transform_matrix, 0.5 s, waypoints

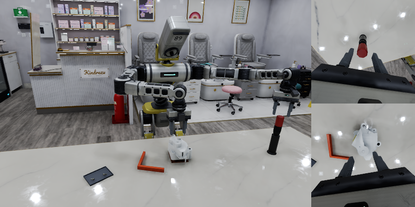R 472 -46 170, 0 1 -100, -3 100 1, 56. L 506 507 246, 0 0 -100, -57 -82 -1, 55. Base. Camera 1327 -342 645, -92 19 -34, 20 98 1
right matrix: -1.000 -0.031 0.002 0.472 -0.031 0.999 0.008 -0.046 -0.003 0.008 -1.000 0.170; gripper: 0.056
left matrix: 0.823 -0.567 0.004 0.506 -0.567 -0.823 0.004 0.507 0.001 -0.005 -1.000 0.246; gripper: 0.055
base: 0.000 0.000 0.000

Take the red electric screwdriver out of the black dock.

right matrix: -1.000 -0.031 0.002 0.472 -0.031 0.999 0.008 -0.046 -0.002 0.008 -1.000 0.170
left matrix: 0.864 -0.504 0.003 0.502 -0.504 -0.864 0.004 0.511 0.001 -0.005 -1.000 0.162
